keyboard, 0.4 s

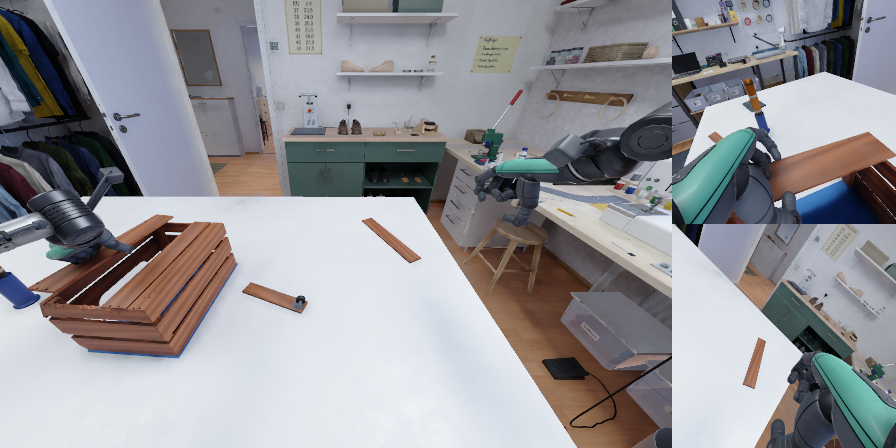R 307 219 384, -5 99 16, -25 -17 95, 32, tips 16 15 108, 15 79 109, 6 44 74, -10 40 66, -21 39 60. L -508 325 398, -5 88 47, 99 10 -8, 28, tips 16 -18 107, 16 -77 108, 7 -45 62, -10 -43 56, -22 -41 51. Base. Head 0 23. Camera 1272, 0 54 84, 100 0 0

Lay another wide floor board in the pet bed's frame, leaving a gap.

L> a1 f7 x15
